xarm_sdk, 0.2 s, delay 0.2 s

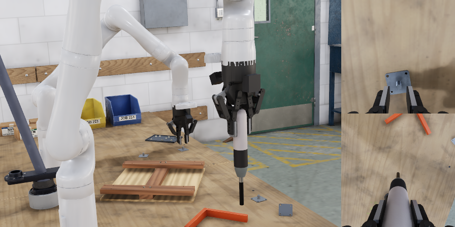R 412 -553 322, 0 1 -100, 98 20 0, 32. L 601 343 52, 0 0 -100, -100 0 0, 22. Camera -75 -1509 584, 31 93 -21, 94 -33 -5
right.set_servo_cartesian([411.9, -553.3, 321.8, 179.9, -0.6, 101.7])
right.set_gripper_position(320)
left.set_servo_cartesian([601.1, 342.9, 52.3, -179.8, -0.2, -89.8])
left.set_gripper_position(219)

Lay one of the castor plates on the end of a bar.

right.set_servo_cartesian([407.2, -643.0, 325.6, 180.0, 0.0, 100.8])
right.set_gripper_position(223)
left.set_servo_cartesian([601.0, 343.1, 52.3, -179.8, -0.3, -89.8])
